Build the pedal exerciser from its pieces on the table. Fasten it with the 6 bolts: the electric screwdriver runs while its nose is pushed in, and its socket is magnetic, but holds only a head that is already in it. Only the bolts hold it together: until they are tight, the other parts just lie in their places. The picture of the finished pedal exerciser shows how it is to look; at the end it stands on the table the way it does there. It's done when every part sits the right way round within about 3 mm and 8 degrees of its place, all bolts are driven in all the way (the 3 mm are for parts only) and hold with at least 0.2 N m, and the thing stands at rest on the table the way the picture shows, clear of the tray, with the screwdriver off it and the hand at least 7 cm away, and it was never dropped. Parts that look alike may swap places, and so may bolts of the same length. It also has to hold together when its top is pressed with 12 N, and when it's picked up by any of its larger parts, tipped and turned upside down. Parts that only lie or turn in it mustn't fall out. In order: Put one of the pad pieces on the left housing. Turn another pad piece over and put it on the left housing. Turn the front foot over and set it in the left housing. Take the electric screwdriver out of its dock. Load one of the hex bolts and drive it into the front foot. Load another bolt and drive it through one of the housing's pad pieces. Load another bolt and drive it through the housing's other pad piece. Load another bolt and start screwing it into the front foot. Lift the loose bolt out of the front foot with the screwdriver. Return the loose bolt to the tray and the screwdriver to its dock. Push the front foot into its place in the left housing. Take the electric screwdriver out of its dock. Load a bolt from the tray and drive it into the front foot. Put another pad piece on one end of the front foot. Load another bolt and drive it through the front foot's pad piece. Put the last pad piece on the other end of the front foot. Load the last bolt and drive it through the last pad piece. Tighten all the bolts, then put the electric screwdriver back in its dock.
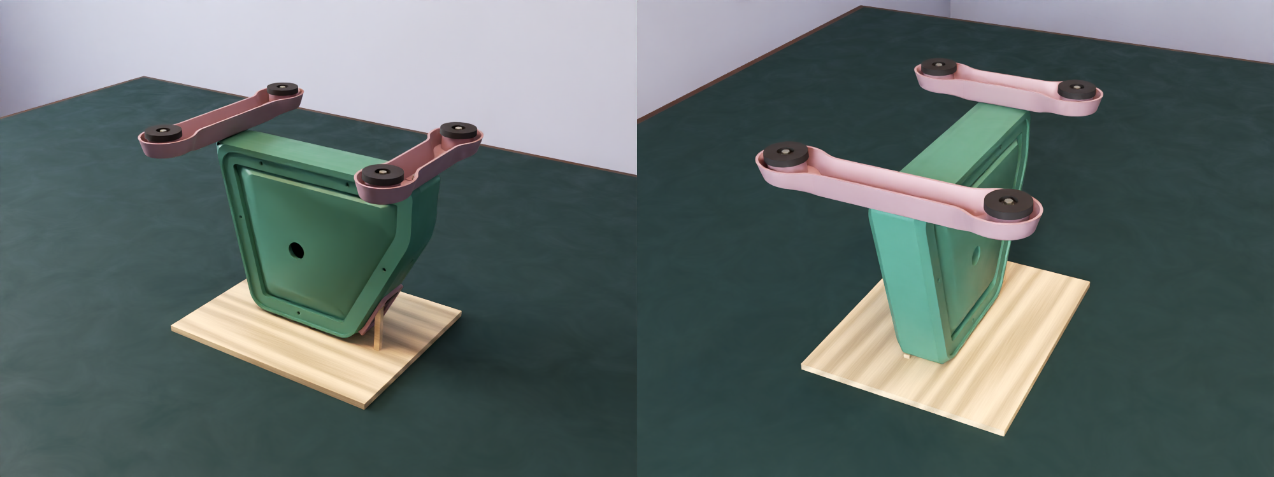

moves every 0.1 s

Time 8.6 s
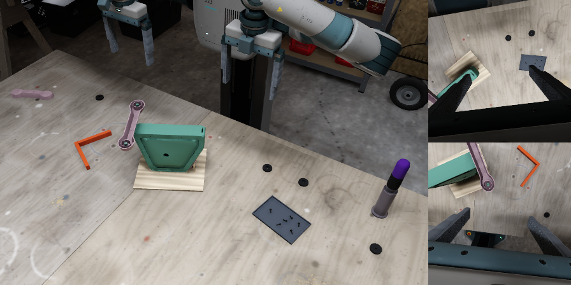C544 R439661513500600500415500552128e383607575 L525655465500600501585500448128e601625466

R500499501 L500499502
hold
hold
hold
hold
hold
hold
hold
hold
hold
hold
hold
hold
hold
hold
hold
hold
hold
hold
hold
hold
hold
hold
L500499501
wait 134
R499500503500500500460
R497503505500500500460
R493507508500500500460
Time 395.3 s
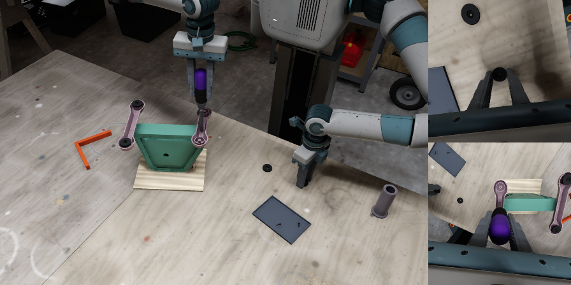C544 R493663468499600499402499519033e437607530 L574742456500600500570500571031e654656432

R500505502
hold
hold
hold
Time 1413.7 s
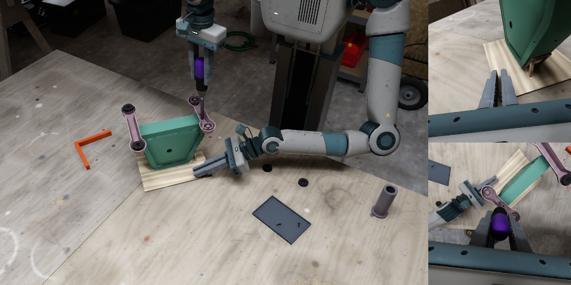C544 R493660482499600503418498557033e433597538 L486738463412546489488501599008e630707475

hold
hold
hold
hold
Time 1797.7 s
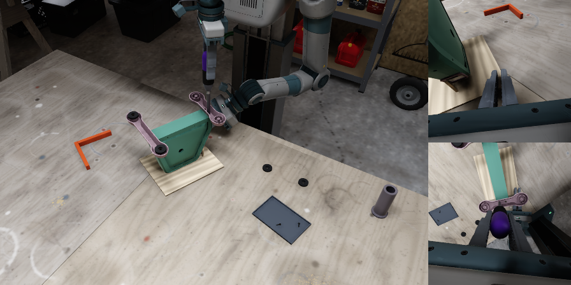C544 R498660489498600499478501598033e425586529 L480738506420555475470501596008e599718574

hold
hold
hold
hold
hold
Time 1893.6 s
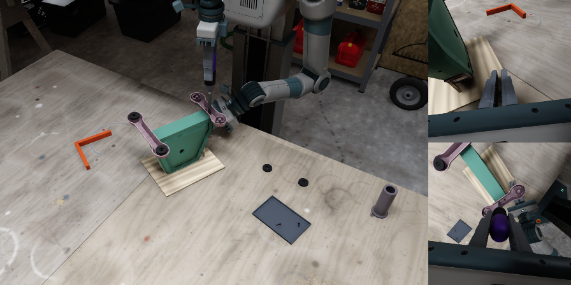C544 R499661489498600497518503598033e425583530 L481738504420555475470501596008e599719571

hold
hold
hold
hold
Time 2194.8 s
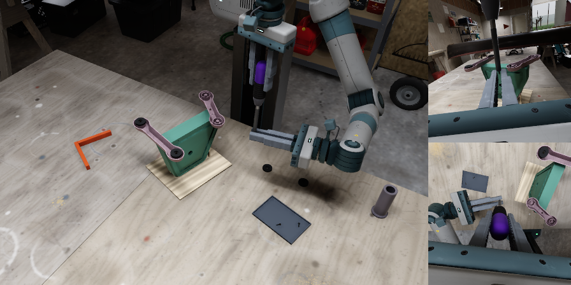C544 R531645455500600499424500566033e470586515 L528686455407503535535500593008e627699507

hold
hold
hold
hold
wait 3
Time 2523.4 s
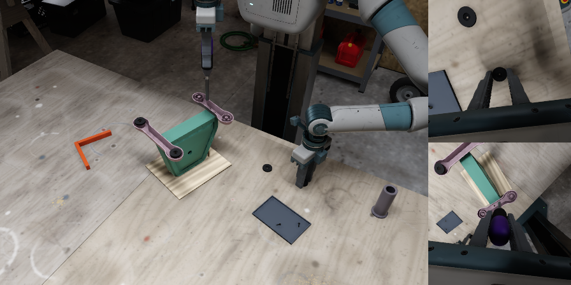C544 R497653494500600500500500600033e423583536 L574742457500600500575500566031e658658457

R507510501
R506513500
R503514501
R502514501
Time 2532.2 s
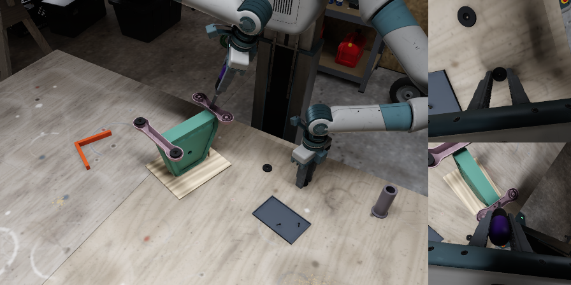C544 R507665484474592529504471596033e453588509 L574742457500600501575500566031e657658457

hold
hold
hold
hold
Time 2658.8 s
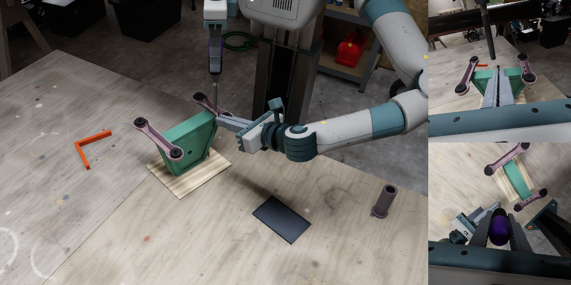C544 R503631456500600499501501600033e444576517 L505674456433532566570499571002e630636438

R503501502
R505503502
R507504501
R506505501
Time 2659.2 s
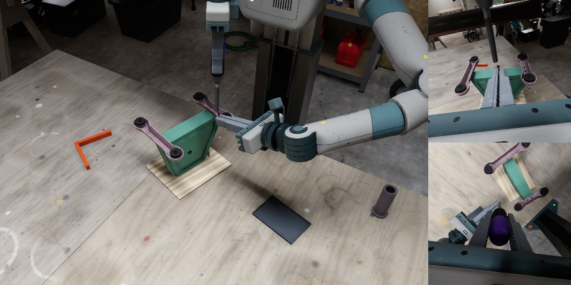C544 R504632456500600499501501600033e444577516 L505674456433532566570499571002e630636438

R505505502
R502504502 L500498501
R501504502
hold
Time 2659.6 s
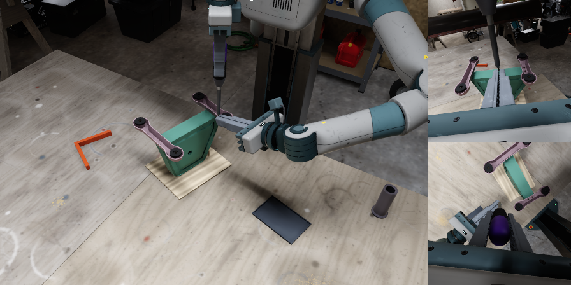C544 R505634456500600499501501600033e445578516 L505674456433532566570499571002e630636438

R500501502
hold
hold
hold
L499498502
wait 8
R501500503
R502500503
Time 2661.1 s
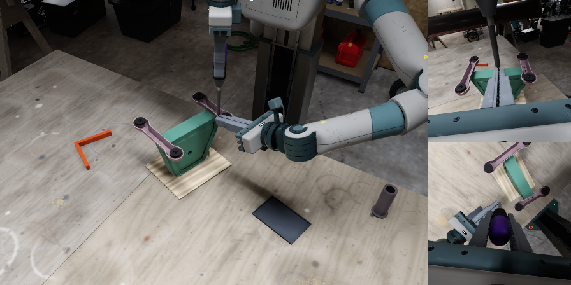C544 R505635456500600499501501600033e445578516 L505674456433533566570499571002e630636438

hold
hold
R500499503
R499499503
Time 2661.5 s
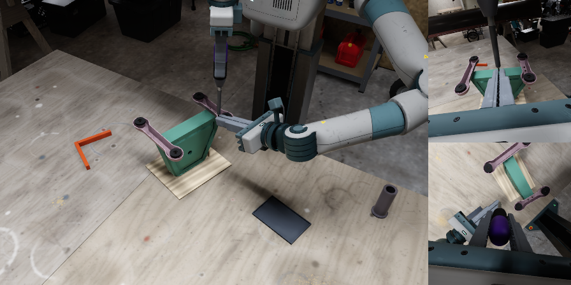C544 R506635456499600499501501600033e445578516 L505674456433533566570499571002e630636438

hold
R498499501
hold
R500499500
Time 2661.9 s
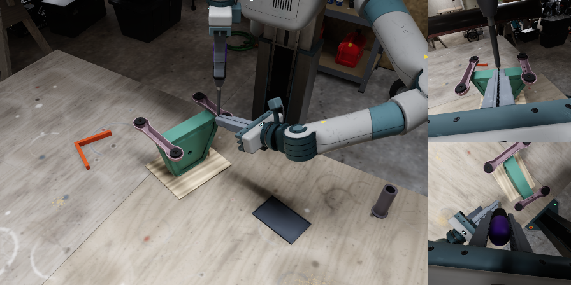C544 R505635456500600499501501600033e444578516 L505674456433533566570499571002e630636438

hold
R501499501500498500500
R501500502500491500500 L500498502
R500500502500483500500
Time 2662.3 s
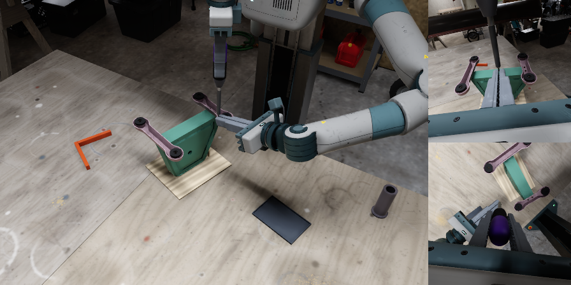C544 R505635456499600500498500600033e445578515 L505674456433533566570499571002e630636438

R499500502500478499500e499504499
R499499502500475499500
R499499502500475499500
R500499503499474500500
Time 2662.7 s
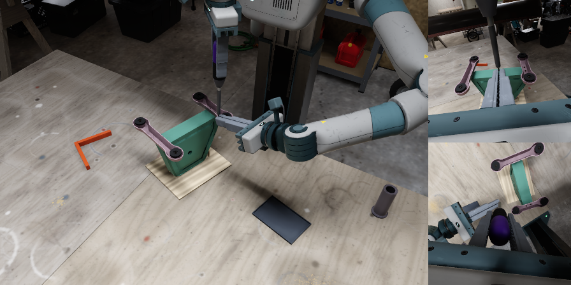C544 R505635456500600500474500596033e445579515 L505674456433533566570499571002e630636438

R500499502499474500500
R500499502500474500500
R500498501500475500500
R500498501500475500500
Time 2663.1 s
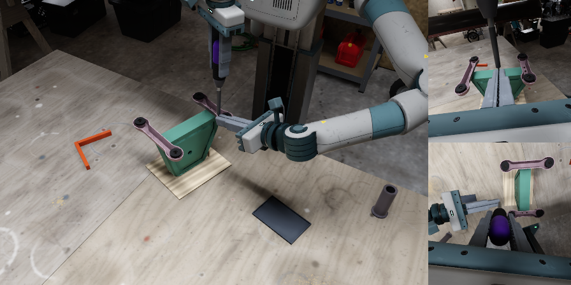C544 R505635456500600500448500585033e444581515 L505674456433532566570499571001e630636438

R500498501500475500500
R500499502500474499500
R500499502500474499500
R501499502500474499500
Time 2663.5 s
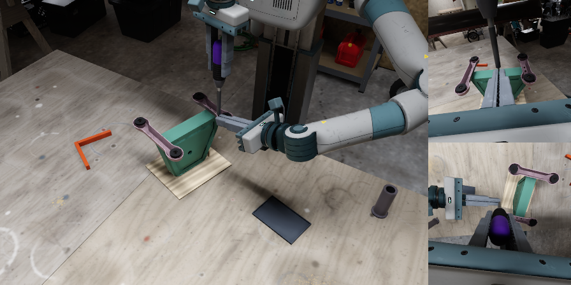C544 R505635456500600500426500568033e444582514 L505674456433532566570499571002e630636438

R501499502500475500500
R501499502500475500500
R501499502499475500500
R500499502499474499500
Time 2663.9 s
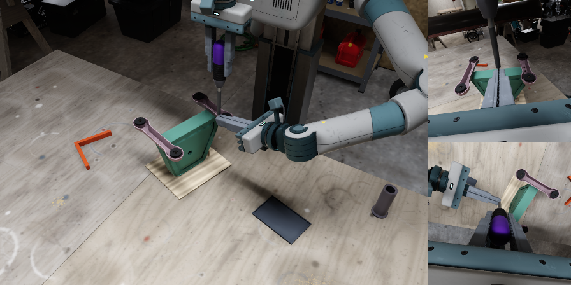C544 R505635456499600500411499545033e445583514 L505674456433532566570499571001e630636438

R500499502500474499500e500503500
R500499503500477499500e500498501
R500499503500484499500
hold
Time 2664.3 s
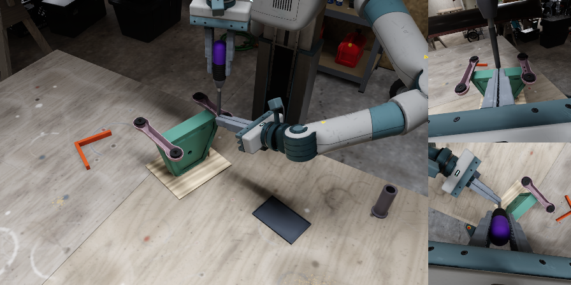C544 R505635456500600499402500521033e445583514 L505674456433533566570499571001e630636438

hold
hold
hold
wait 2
R501499502
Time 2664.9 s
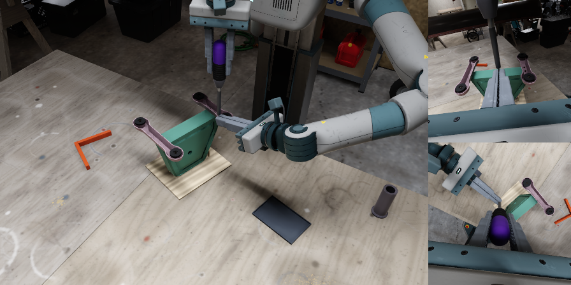C544 R505635456500600499402500518033e444583514 L505674456433533567570499571001e630636438

hold
hold
hold
hold
L499498502500500500514
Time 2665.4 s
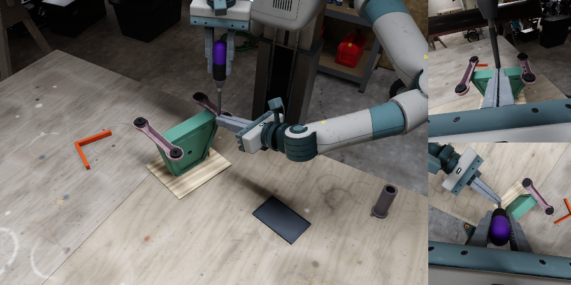C544 R505635456500600499402500518033e445583514 L505674456433533567570499571001e630636438

L499499502500500500511
hold
hold
hold
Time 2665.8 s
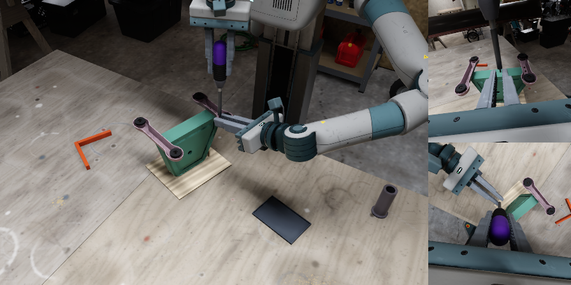C544 R506636456501600500402501518033e444583514 L505674456433532567570499571012e630636438

hold
hold
hold
hold
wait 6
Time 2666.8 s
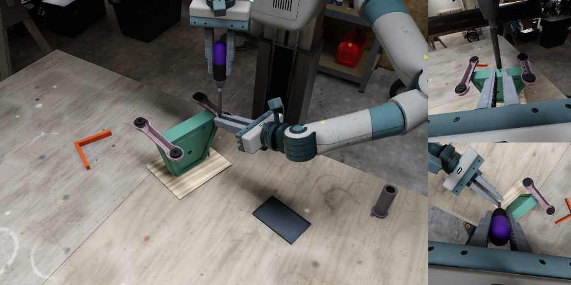C544 R506636456501600500402501518033e444583514 L505674456433532567570499571012e630636438

hold
hold
hold
hold
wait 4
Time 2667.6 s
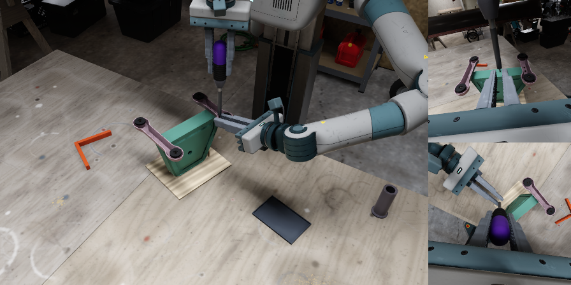C544 R506636456501600500402501518033e444583514 L505674456433532567570499571012e630636438

hold
hold
hold
hold
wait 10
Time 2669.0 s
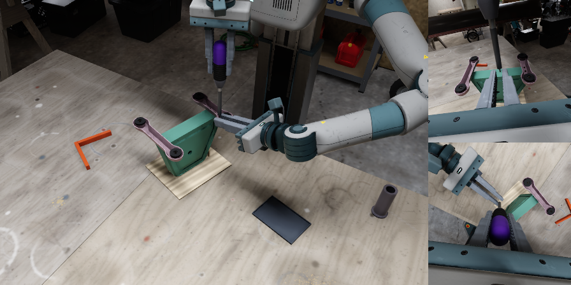C544 R506636456501600500402501518033e444583514 L505674456433532567570499571012e630636438

hold
hold
hold
hold
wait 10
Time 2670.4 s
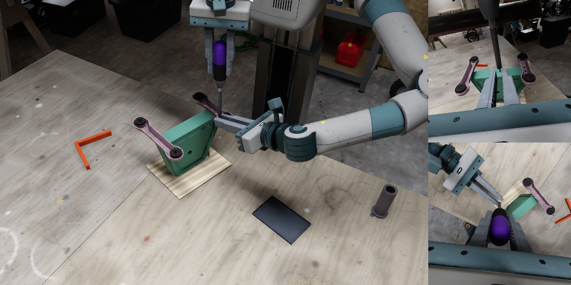C544 R506636456501600500402501518033e444583514 L505674456433532567570499571012e630636438

hold
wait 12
L500499501
R499496502 L501499500
R499494503 L503499498
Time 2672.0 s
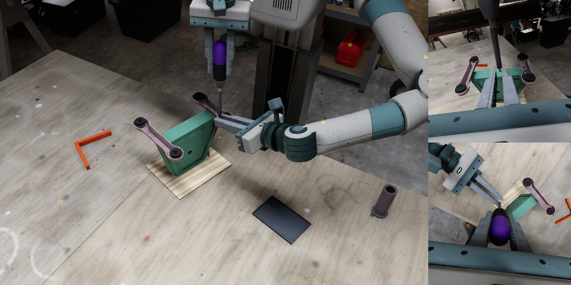C544 R505635456501600500402501518033e444583514 L505674456433532567570499571012e630636438

R498494506 L507500496499500500500
R496495511 L511500493498500498528e504493499
R493498520 L516502490495500495500
R489502529 L522504488490500490500
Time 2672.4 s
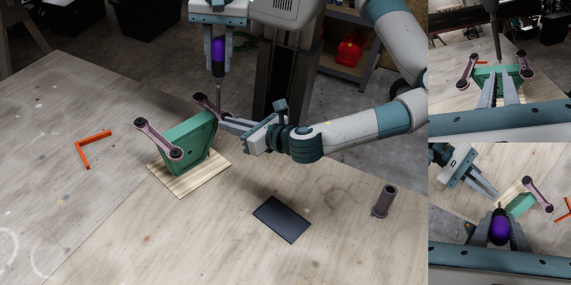C544 R505634458500600500402501518033e443583516 L508674453433535566570499571012e632635438

R485508539 L528507488484500485500
R483513547 L535509488479500479500
R481518552 L540511488474500474500
R480520555e465512530 L544511486470500470500e505441495
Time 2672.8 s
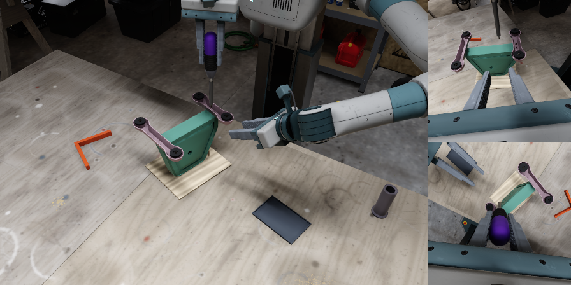C544 R499639473500600499402501518033e433585523 L520678449445563555570500571040e637623437

R479521557 L547511484468500468500
R479520558 L548510482467500467500
R481519555 L548508481468500467500
R484517550 L545506482469500468500e478455495
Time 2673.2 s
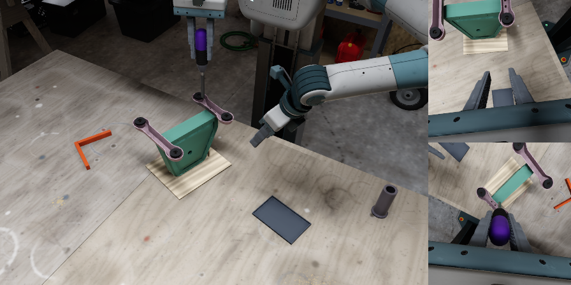C544 R493645488501600499402501518033e422589534 L533681444468589532570500571040e637606436

R487515541 L540503484472500472500
R489513532 L534502487476500476500
R492510522 L526501491482500482500
R495507513 L518501495488500488500
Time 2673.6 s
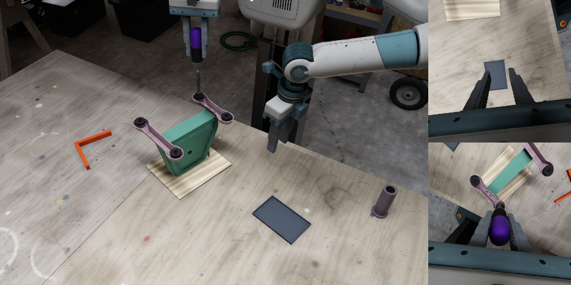C544 R489650500501600499402501518033e416592541 L545683439496600504570500572040e631595435

L510500498
hold
R500499502
L501499501500500499500
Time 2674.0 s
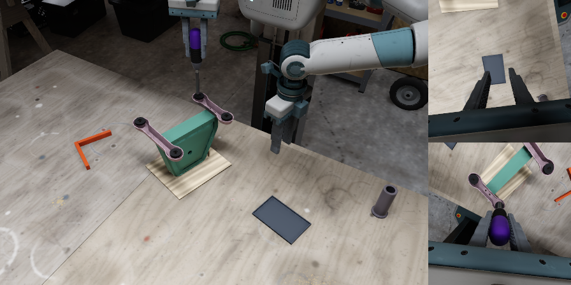C544 R489651500501600500402501518033e415593542 L547683439500600500570500572040e629594435

hold
hold
hold
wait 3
L500499502
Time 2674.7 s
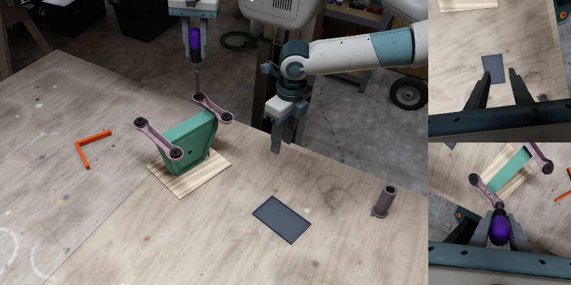C544 R489651501501600500402501518033e415593542 L547683439500600500570499572040e629594434

hold
hold
hold
hold
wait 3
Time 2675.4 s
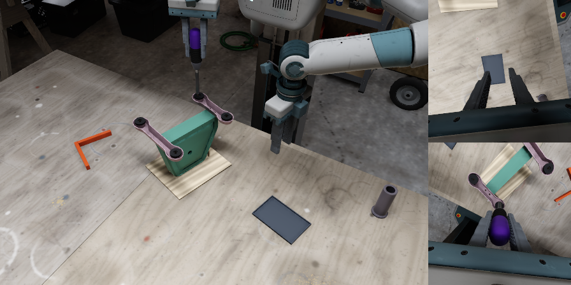C544 R489651500501600500402501518033e415593542 L547683439500600500570499572040e629594434

hold
hold
hold
hold
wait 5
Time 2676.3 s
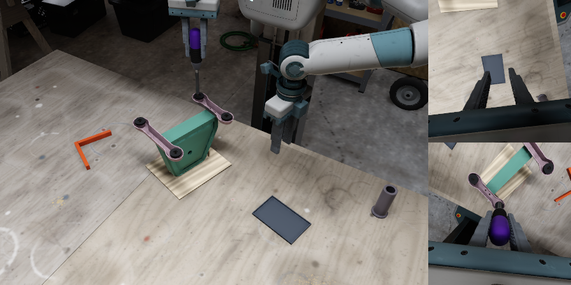C544 R489651500501600500402501518033e415593542 L547683439500600500570499572040e629594434

hold
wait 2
R501499504
R502500507500500501500
R502503511
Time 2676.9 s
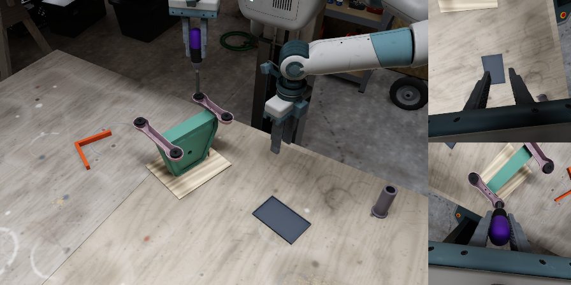C544 R489652501500600500402500518033e415593542 L547683439500600500570499572040e629594434

R503505513
R503506512
R502506509
R501503506
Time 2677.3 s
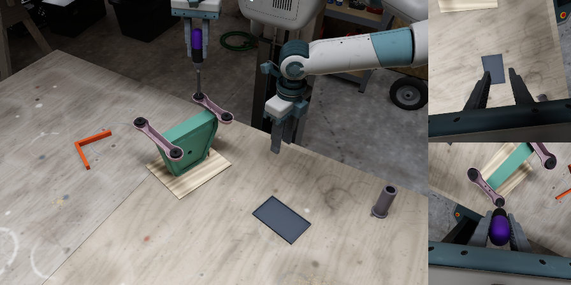C544 R490654504500600500402500518033e414594542 L547683439500600500570499572040e629594434

hold
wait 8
R500499501
R500499500
hold
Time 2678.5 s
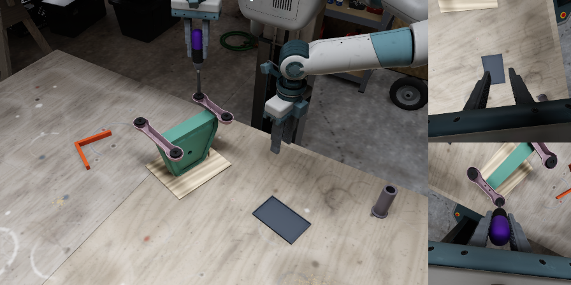C544 R490654505500600500402500518033e414595542 L547683439500600500570499572040e629594434

hold
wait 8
R500499501
R500500501
R500501501
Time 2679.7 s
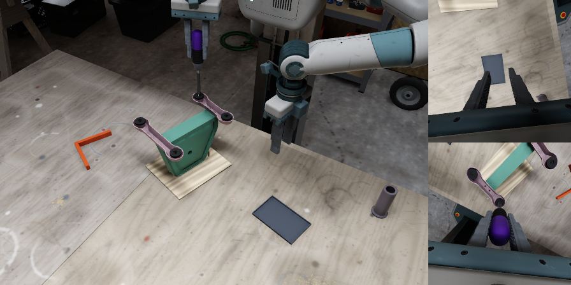C544 R490655504500600500402500518033e414595542 L547683439500600500570499572040e629594434

R500502501
R500502501e499501501
R499503501
R499503501
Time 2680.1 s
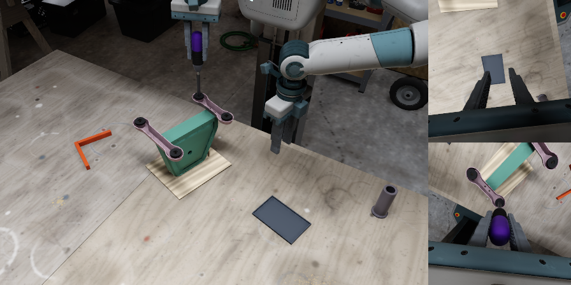C544 R490656504500600500402500518033e414595542 L547683439500600500570499572040e629594434

R499504501
R499504501
R500498501500500500500
hold
